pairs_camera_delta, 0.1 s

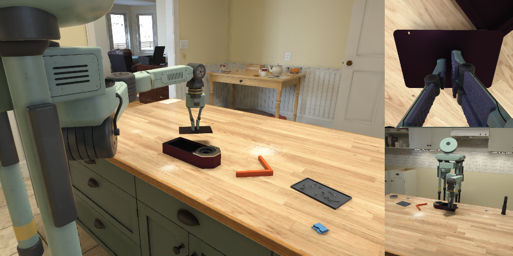R 13 -10 1200, 1 95 32, -100 3 -7, 7. Base. Camera 1222, -1 -95 -32

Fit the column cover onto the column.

position x=-1 y=-9 z=-7 rotation rx=+0.0 ry=+1.4 rz=+0.5 grip=-7 | base forward=+0 left=+0 turn_left=+0.0
